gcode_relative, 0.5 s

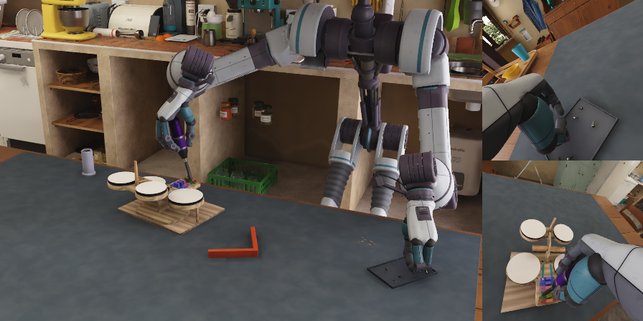R 643 -400 965, -10 18 -98, 74 -65 -19, 24, tips 22 35 153, 34 77 154, 9 82 154. L 753 330 789, 4 -2 -100, -88 -47 -3, 0, tips 24 -45 133, 27 -72 135, 8 -54 93. Base. Camera 2017 472 1547, -84 -41 -37, -44 90 0

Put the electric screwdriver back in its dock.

T1 G91 G1 X-0.7 Y1.0 Z-4.5 A0.0 B0.0 C0.0 S9.6
